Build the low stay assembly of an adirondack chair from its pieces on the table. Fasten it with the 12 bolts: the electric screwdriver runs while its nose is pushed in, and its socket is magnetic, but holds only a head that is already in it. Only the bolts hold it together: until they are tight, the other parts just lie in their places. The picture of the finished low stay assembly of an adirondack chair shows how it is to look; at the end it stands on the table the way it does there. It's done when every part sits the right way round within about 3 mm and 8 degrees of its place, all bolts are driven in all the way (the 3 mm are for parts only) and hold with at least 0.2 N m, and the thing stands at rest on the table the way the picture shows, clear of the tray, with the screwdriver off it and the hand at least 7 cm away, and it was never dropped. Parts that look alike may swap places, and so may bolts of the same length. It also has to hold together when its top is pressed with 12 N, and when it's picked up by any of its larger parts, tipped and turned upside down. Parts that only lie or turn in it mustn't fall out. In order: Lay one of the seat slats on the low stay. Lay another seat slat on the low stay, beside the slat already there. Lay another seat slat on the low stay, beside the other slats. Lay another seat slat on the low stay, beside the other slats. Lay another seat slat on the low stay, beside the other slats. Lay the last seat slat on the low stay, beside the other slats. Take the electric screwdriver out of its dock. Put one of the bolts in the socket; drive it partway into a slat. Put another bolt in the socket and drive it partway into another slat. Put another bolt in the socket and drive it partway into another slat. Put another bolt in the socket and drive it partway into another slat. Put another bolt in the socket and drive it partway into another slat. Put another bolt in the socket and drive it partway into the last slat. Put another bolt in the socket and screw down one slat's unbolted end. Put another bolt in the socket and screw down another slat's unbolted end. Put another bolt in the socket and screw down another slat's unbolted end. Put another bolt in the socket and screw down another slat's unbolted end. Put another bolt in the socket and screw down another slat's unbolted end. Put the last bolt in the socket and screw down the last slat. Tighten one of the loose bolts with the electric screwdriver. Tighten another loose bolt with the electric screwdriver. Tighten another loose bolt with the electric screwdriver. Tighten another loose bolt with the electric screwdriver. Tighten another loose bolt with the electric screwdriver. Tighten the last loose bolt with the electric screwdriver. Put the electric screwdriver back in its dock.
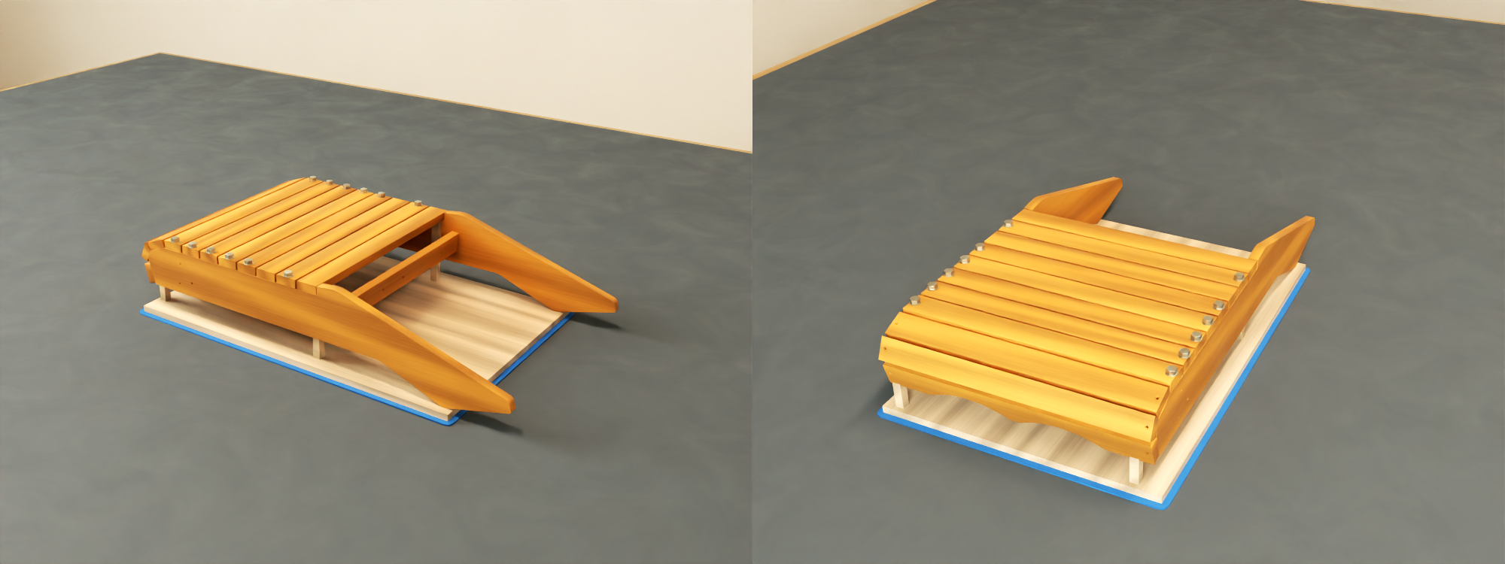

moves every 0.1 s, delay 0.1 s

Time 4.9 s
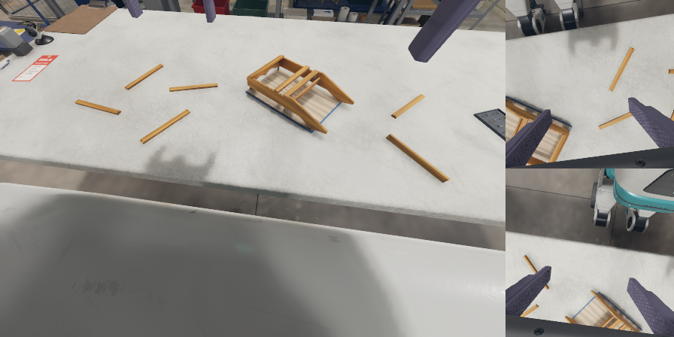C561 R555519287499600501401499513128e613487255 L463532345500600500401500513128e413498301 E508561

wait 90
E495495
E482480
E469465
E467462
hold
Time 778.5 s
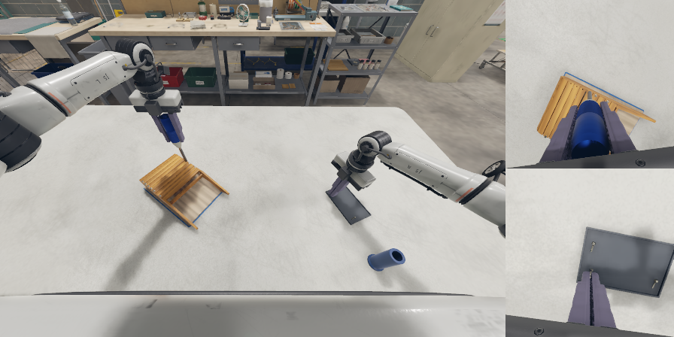C552 R579645332492600497545501411002e616565267 L431603362500600500600500500037e404540292 E500552

R474487490504474514500 L524480481
R472493489505472515500 L531489475
R472494489508471516500 L532492475
R472493488510471516500 L532492475
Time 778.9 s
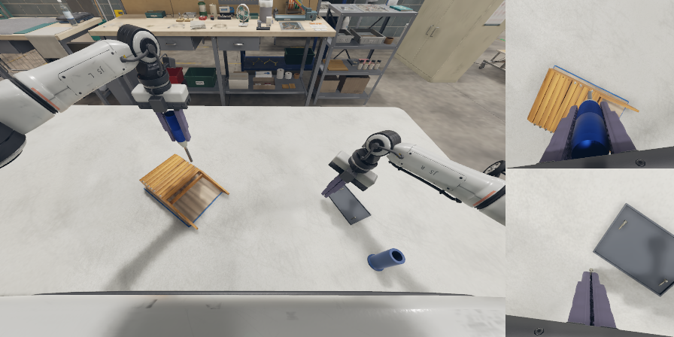C552 R567640328473596497575519436002e620564264 L442596354500600501600500500037e401538291 E500552

R471493488511472516500 L532491474
R471492489513472515500 L532492474
R471492489514473515500 L532493475
R472492489516474515500 L532493475
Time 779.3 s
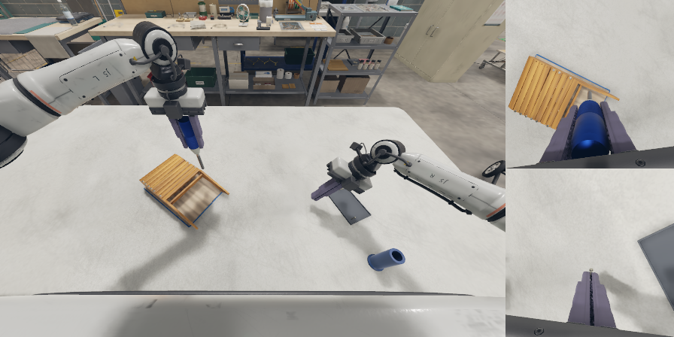C552 R554636323453588498586546478002e622565259 L456593343500600501600500500037e401538291 E500552

R472493489517475516500 L532492475
R472492489519476516500 L532492475
R472492489520477515500 L532491475
R472491489521478515500 L533491475e514489507
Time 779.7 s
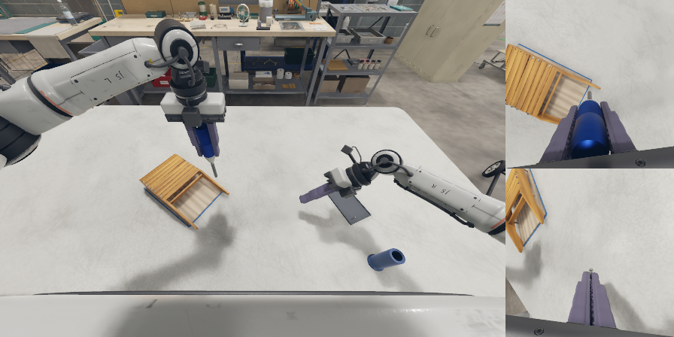C552 R542633318434575499572565525002e623568254 L470590332500600500600500500037e405537293 E500552

R472491489523480515500 L533491475
R473491489524481515500 L532491475
R473491488525482515500 L531491474
R473491488526484515500 L531492474e521492507
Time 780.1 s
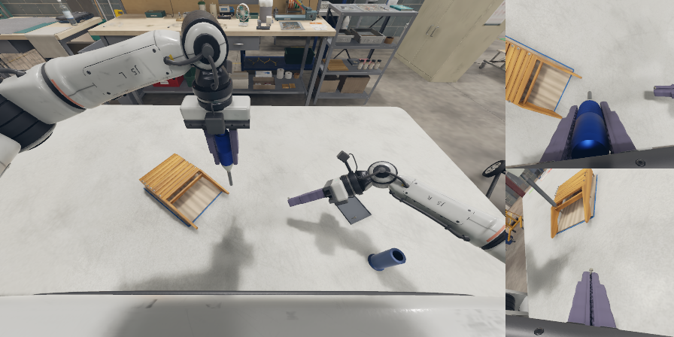C552 R529628313419558500544562566002e622573250 L485585321500600500600500500037e413533297 E500552

R474491488527485515500 L532492475e522484506
R474491489528486515500 L532492474e523481505
R474491489528488515500 L532493474
R477491490526491514500 L529493477
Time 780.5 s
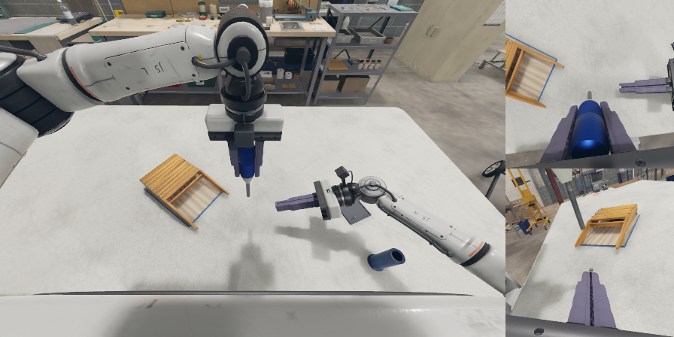C552 R518624307407538500514534593002e617582245 L499583309500600500600500500037e423528300 E500552

R481493491523494511500 L524494481
R485495493518496508500 L517498487
R489496495512497506500 L509504493
R493498497507498504500 L504507497
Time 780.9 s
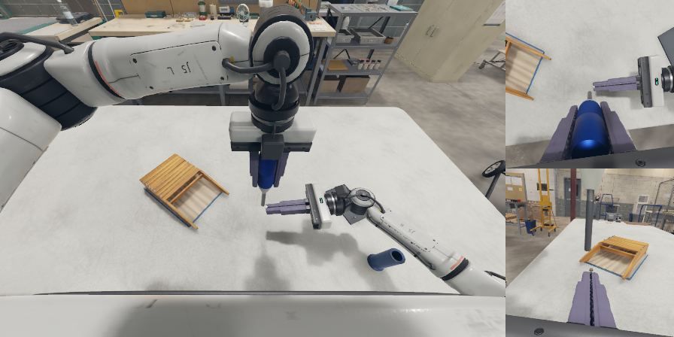C552 R510622304403522502503505600002e611590240 L508582302500600500600500500037e433526301 E500552

R496499498504499502500 L501505499
R498499499502499501500
hold
L500499500
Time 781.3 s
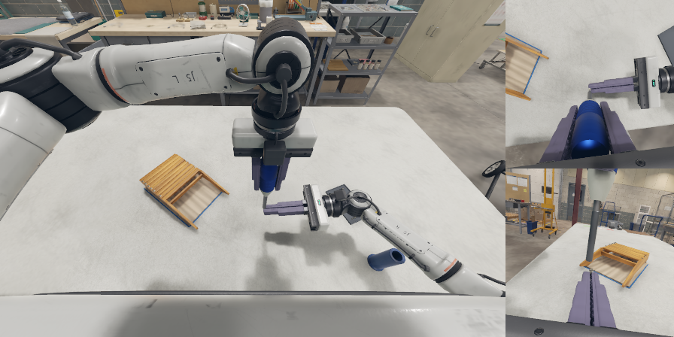C552 R509621303402519501501499600002e609592239 L509584301501600500600499500037e433527301 E500552

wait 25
L500499501
L500501502
L500504504
L500505504
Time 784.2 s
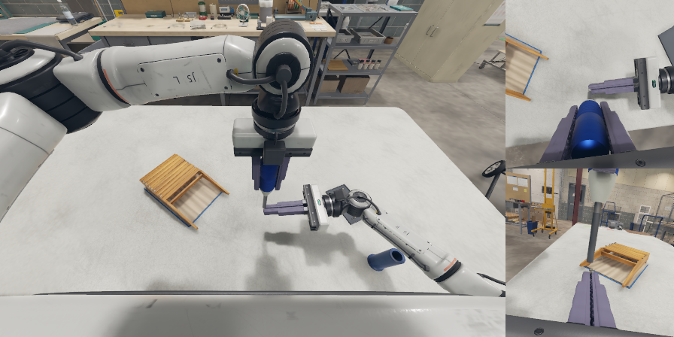C552 R509621303402519501501500600002e609592239 L509585302501600500600499500037e433527301 E500552

L500504503
L500503501
L500503500
L500502500
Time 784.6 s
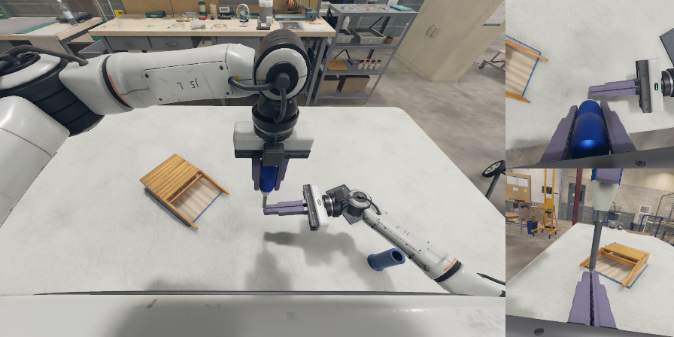C552 R509621303402519501501500600002e609592239 L509587303501600500600499500037e433529301 E500552

L500501500
hold
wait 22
L500500499
L501500498
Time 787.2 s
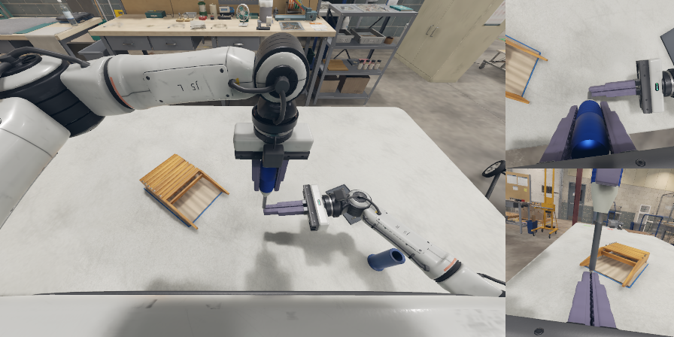C552 R509621303402519501501500600002e609592239 L509588303501600500600499500037e433529301 E500552

L501500497
L501499498
L500499499
L498500502
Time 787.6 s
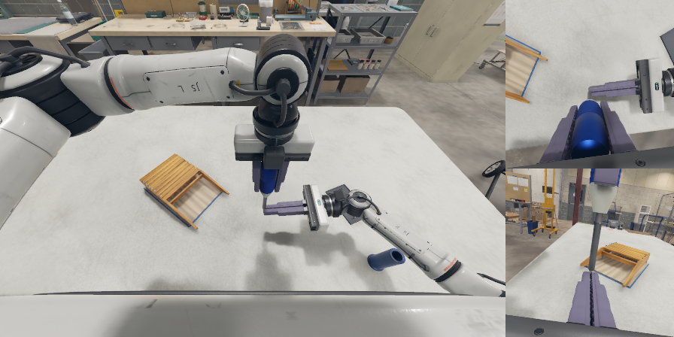C552 R509621303402519501501500600002e609592239 L509588303500600501600500500037e434529301 E500552

L497500503
hold
L500499500
L503500499
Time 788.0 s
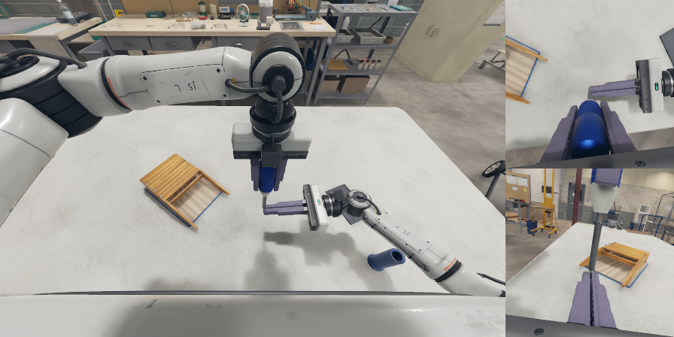C552 R509621303402519501501500600002e609592239 L509588303502600499600498500037e432529301 E500552

L504500499
hold
L501499500
L499499500
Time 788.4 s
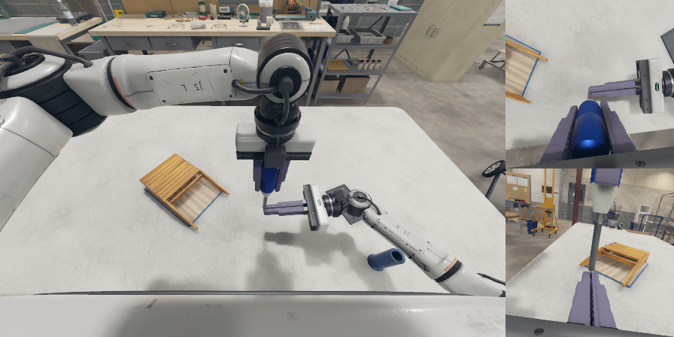C552 R509621303402519501501500600002e609592239 L509588303500600500600500500037e434529301 E500552

hold
L499500500
L499500500500507500500
L500499500500525500500
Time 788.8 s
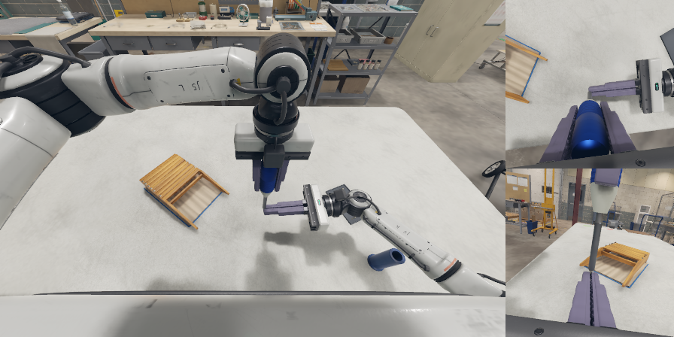C552 R509621303402519501501500600002e609592239 L509588303501600500600499500037e433529301 E500552

L500499500500539500500
L500500500500544500500
L500500500500545499500
L500500500500546500500
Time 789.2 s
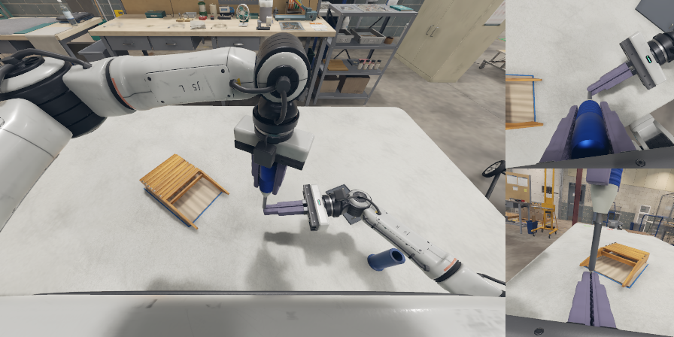C552 R509621303402519501501500600002e609592239 L509588303500600500587500451037e434530301 E500552

L500499500500546500500
L500499500500534499500
L500500500500511499500
L500500500500495500500
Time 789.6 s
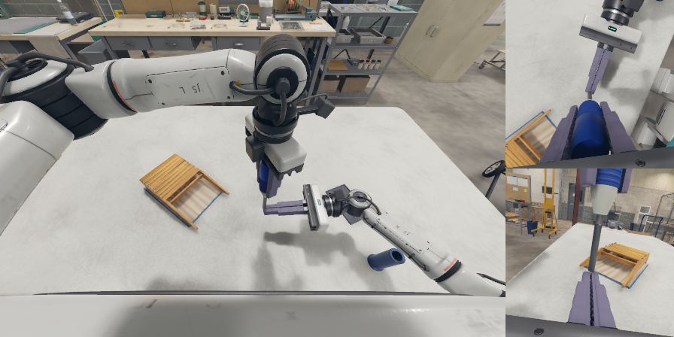C552 R509621303402519501501500600002e609592239 L508588302500600500541500409037e433531301 E500552

L501500500500491500500
L500499500500492500500
hold
hold
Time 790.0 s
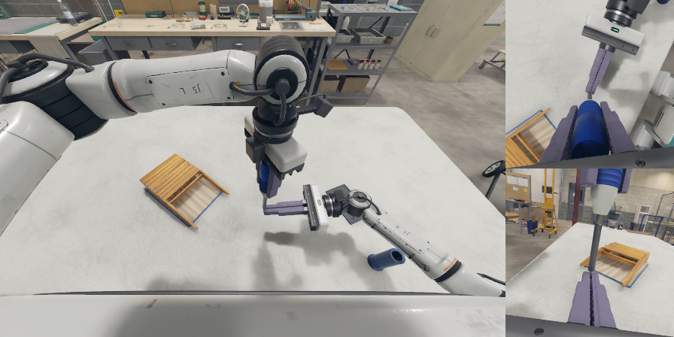C552 R509621303402519501501500600002e609592239 L508588302500600499550499413037e433531301 E500552

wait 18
R500500500500500500514
R500500500500500500508
hold
hold
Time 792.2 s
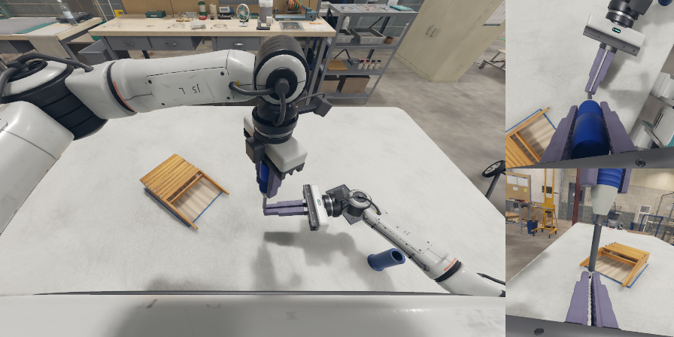C552 R509621303402519501501500600015e609592239 L508588302500600500550499414037e433531301 E500552

hold
hold
L500497500
L500494500
L500490500
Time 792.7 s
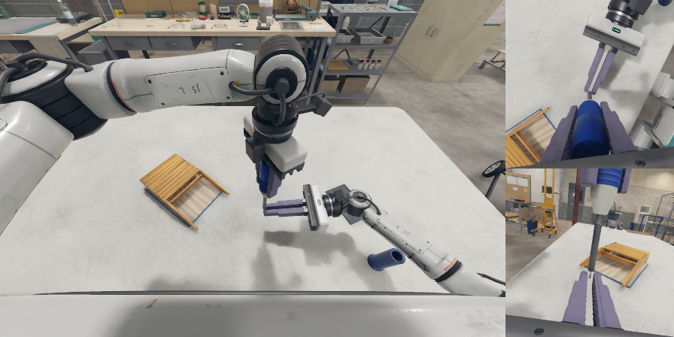C552 R509621303402519501501500600010e609592239 L508588302500600500550499414037e433530301 E500552

L500489499
L500490499
L500493500
hold
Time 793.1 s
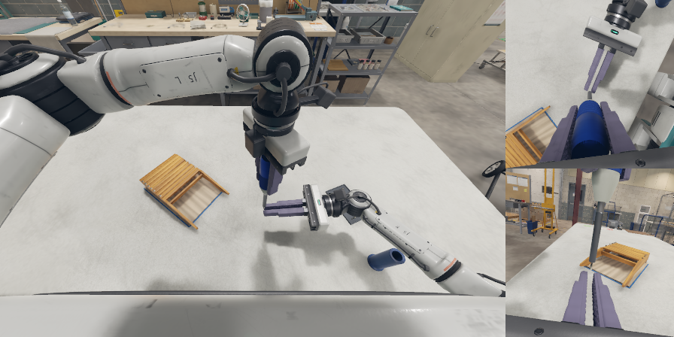C552 R509621303402519501501500600010e609592239 L508584302500600500550499414037e433528301 E500552

L500498500
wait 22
R501500500 L500497500
R504499500 L500494500
R514498500498501499500 L495493504500498500500
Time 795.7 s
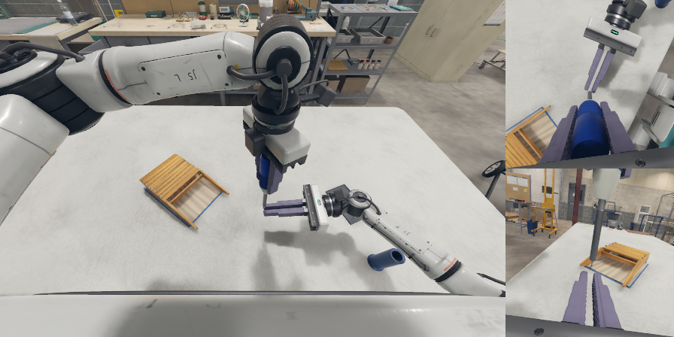C552 R509621303402519501501500600010e609592239 L508583302500600500550499414037e434528301 E500552

R529498500492502496500 L483496513500494500500
R536500500484503493500 L474500519500490500500
R532503501477505490500 L471503521500489500500
R527505501472508488500 L471503522500489500500
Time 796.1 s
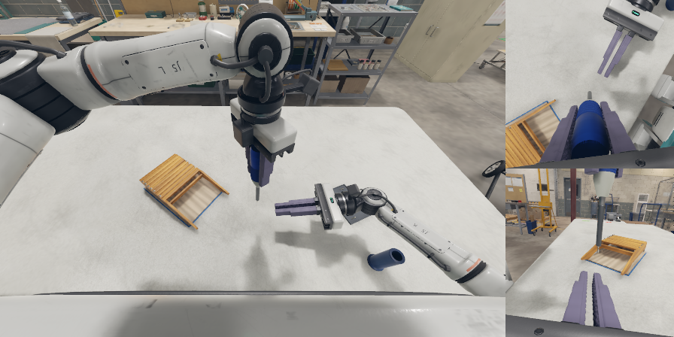C552 R520621303403525501504512599010e616586238 L502582307501600500558499418037e427528301 E500552

R526506501471510487500 L471503522500490500500
R526506501472511487500 L471504521500490500500
R526506502472513487500 L471504520500489500500
R526507501472514487500 L471503521500489501500
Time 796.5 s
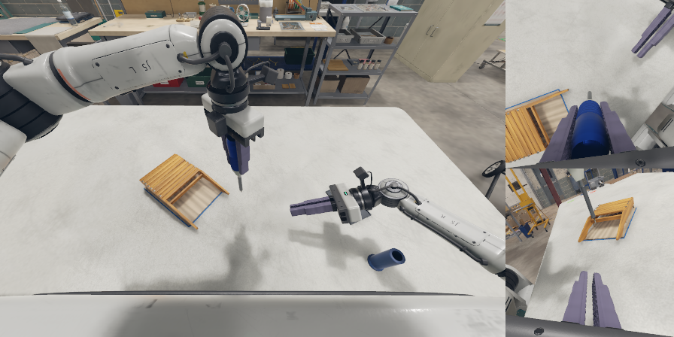C552 R532623304410544500524550583010e624574240 L489584317501600499570499429037e416530298 E500552

R527507500473515487500 L471503522500489501500
R527507500474517487500 L471503522500490500500
R527506501475518487500 L471503522501490500500
R527506501476519487500 L471503521501489500500
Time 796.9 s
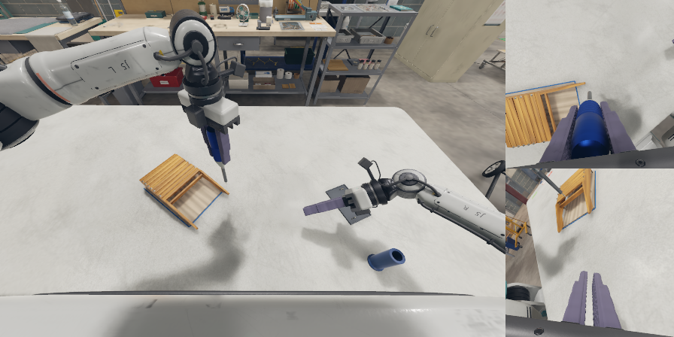C552 R543626305420561498552570548010e629565241 L476586327501600499581499441037e408531295 E500552

R527506501477520486500 L472503521500489500500
R527506500478521486500 L472503521500490500500
R527506501480522486500 L472503521501490501500
R528506500481523486500 L471503521501489501500
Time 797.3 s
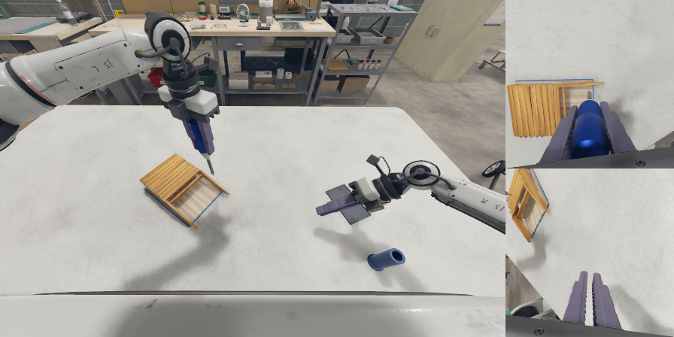C552 R555629306434575496575566504010e632558242 L463588336501600499589499455037e402532292 E500552

R528505501482524486500 L471504521500489500500
R528506501482525486500 L471504521500489500500
R527505501484526486500 L471503521501489500500
R528505501486527486500 L471503522501490500500
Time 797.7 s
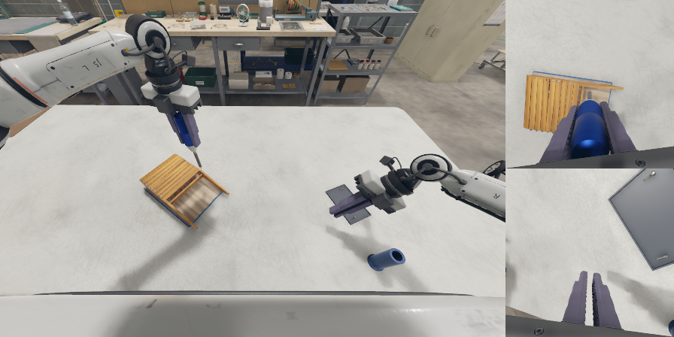C552 R568632306450586495580544458010e633555242 L450591346501600499596499471037e400533291 E500552

R528505500487527486500 L471503522500490500500
R528505501488528486500 L471504522500489501500
R528505502489528485500 L472504521501489501500
R525507501491526486500 L474503519501490500500
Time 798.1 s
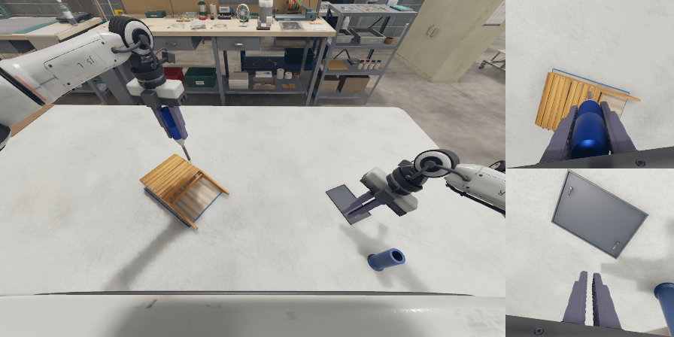C552 R580634307467594494560516422010e633553243 L437593356501600499599499487037e400533291 E500552

R520513500494521489500 L478502516501492500500
R514516501497514493500 L485504511500495501500
R506515500499506497500 L493506506500497501500
R501512500 L498506503
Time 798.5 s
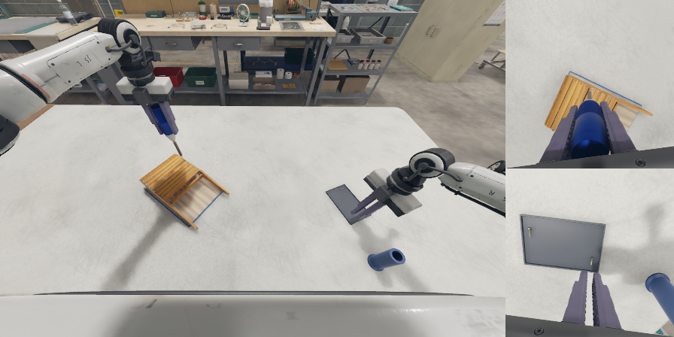C552 R590639307481598493534500406010e632554245 L427595363501600500600499500037e402534292 E500552

R500508499500500500500 L499503501
R500504499 L500501499
hold
hold
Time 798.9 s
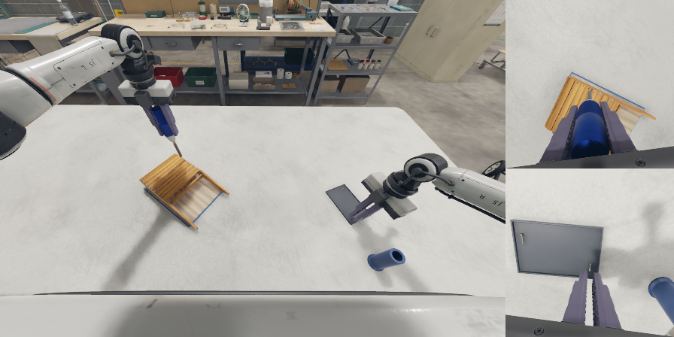C552 R590643307481598493533499405010e632556245 L427597364501600500600499501037e403535292 E500552

hold
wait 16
L499500502
L499501505
L499502505
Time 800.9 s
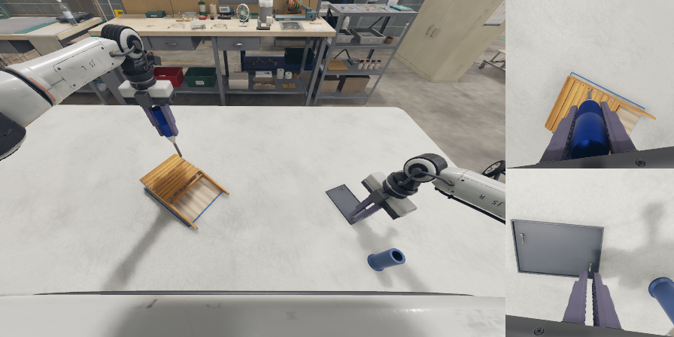C552 R590643307481598493533499406010e632556245 L427598364501600500600499501037e403535292 E500552

L499503504
L500503502
L500502501
L500502500
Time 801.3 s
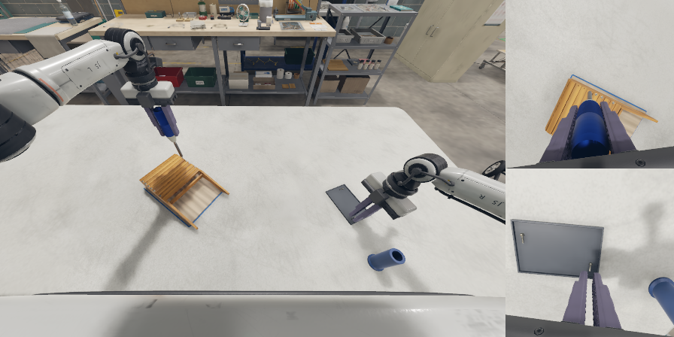C552 R590643307481598493533499406010e632556245 L426600366501600500600499501037e405535293 E500552

L500501500
L500501500
L500501500
hold
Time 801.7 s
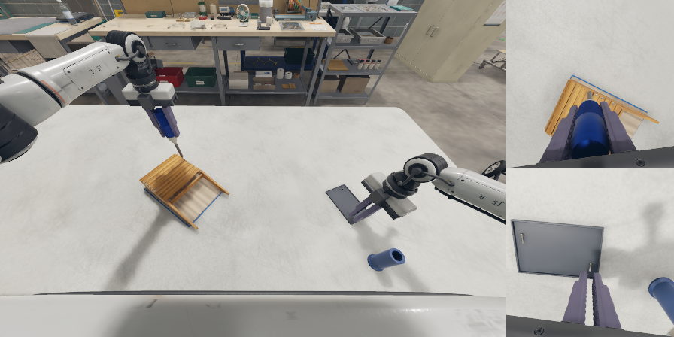C552 R590643307481598493533499406010e632556245 L426601366501600500600499501037e405536293 E500552

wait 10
L500501500
hold
hold
hold
L500499500
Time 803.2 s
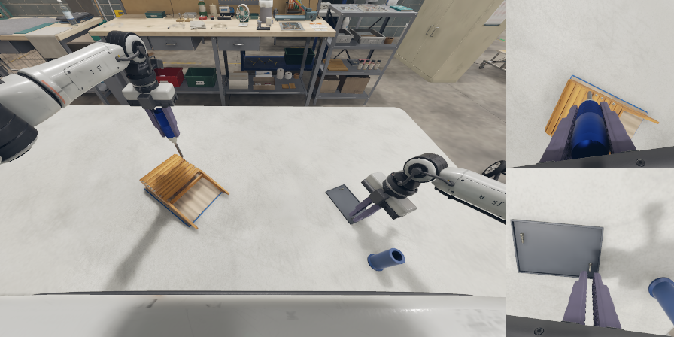C552 R590643307481598493533499406010e632556245 L426601366501600500600499501037e405536294 E500552

L500497500
hold
hold
hold
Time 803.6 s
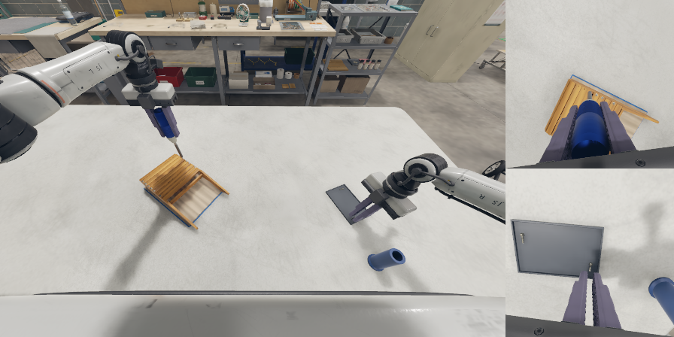C552 R590643307481598493533499406010e632556245 L426600366501600500600499501037e405536293 E500552

hold
L500500500
hold
R500500500 L500500500
L500501500
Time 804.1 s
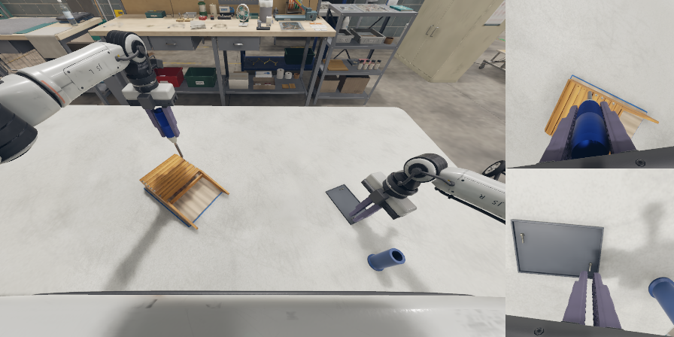C552 R590643307481598493533499406010e632556245 L426601366501600500600499501037e405536293 E500552

hold
hold
L500500500
hold
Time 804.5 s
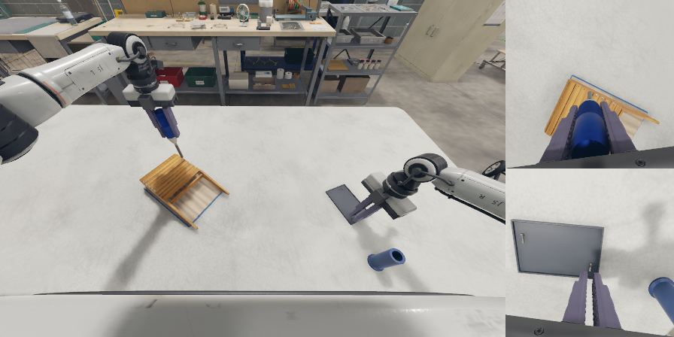C552 R590643307481598493533499406010e632556245 L426601366501600500600499501037e405536293 E500552

hold
hold
hold
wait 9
L501499500
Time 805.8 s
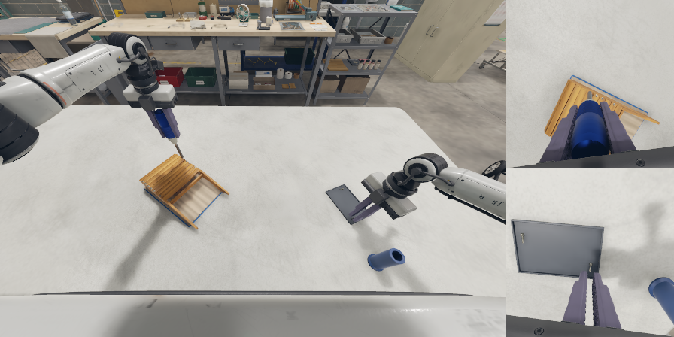C552 R590643307481598493533499406010e632556245 L426602366501600500600499501037e405536293 E500552

hold
hold
hold
L500500500
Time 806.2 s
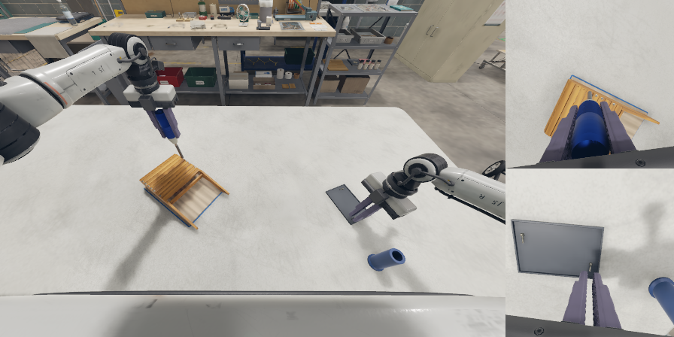C552 R590643307481598493533499406010e632556245 L426602366501600500600499501037e405536294 E500552

L500501500
hold
L501500500
hold
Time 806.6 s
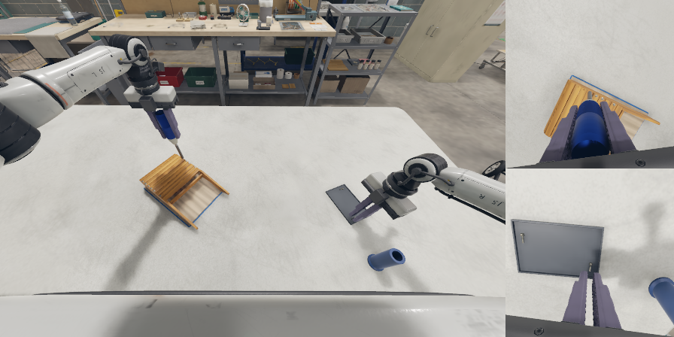C552 R590643307481598493533499406010e632556245 L426602366501600500600499501037e405537293 E500552

hold
L500499500
hold
hold
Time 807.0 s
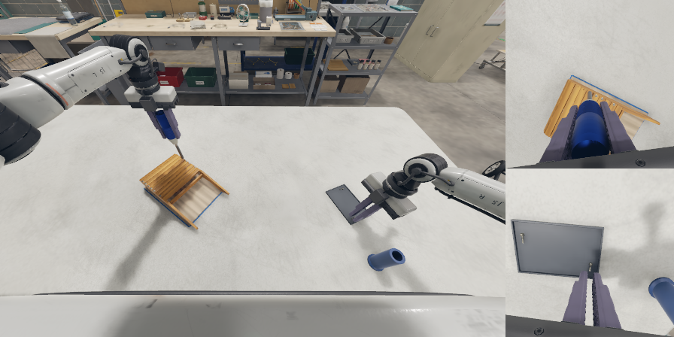C552 R590643307481598493533499406010e632556245 L426602366500600500600500501037e405537294 E500552

hold
hold
hold
hold
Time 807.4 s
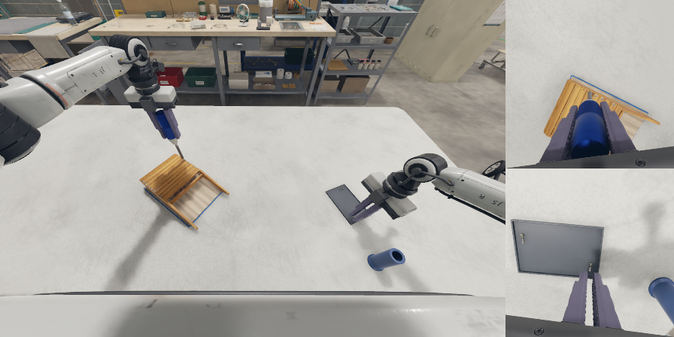C552 R590643307481598493533499406010e632556245 L426602366501600500600499501037e405537293 E500552

hold
hold
hold
hold
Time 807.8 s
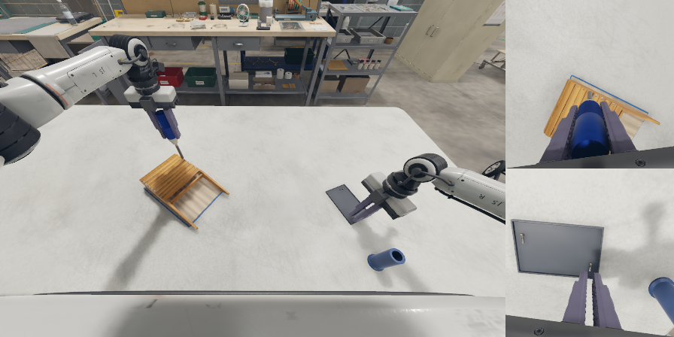C552 R590643307481598493533499406010e632556245 L426602366501600500600499501037e405537293 E500552

hold
hold
hold
hold
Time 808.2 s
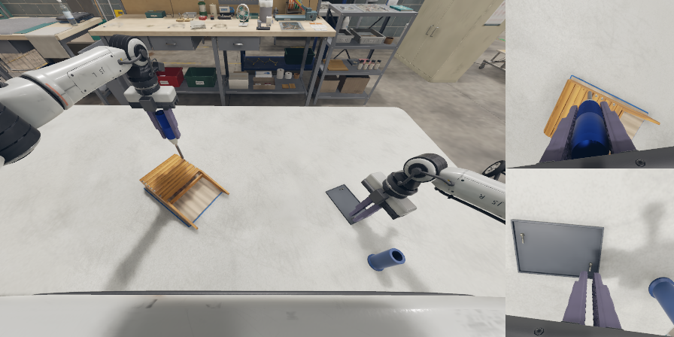C552 R590643307481598493533499406010e632556245 L426602366501600500600499501037e405537293 E500552

hold
hold
hold
hold
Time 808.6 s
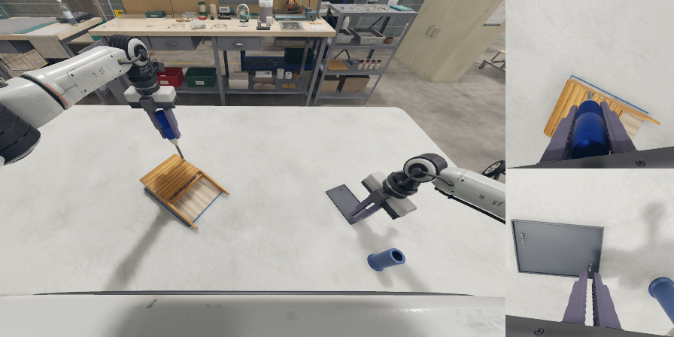C552 R590643307481598493533499406010e632556245 L426602366501600500600499501037e405537293 E500552

hold
hold
hold
L500500500
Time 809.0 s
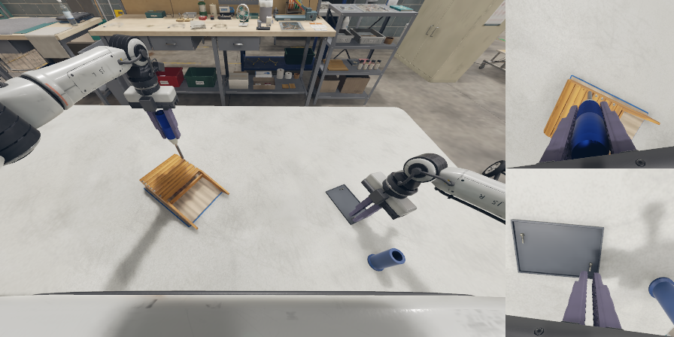C552 R590643307481598493533499406010e632556245 L426602366501600500600499501037e405537293 E500552

hold
hold
hold
hold
